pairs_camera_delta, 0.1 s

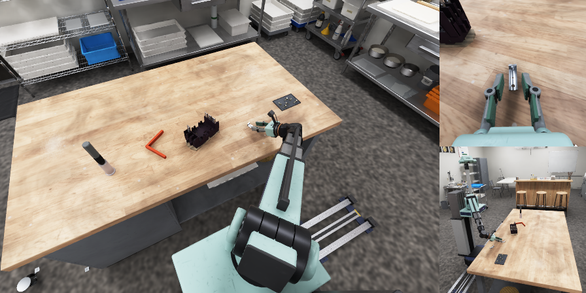R 202 -113 1143, -67 -19 72, 65 -62 44, 34. Base. Camera 899, 0 -58 -82

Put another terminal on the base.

position x=+0 y=+4 z=+6 rotation rx=+0.0 ry=+0.0 rz=+0.0
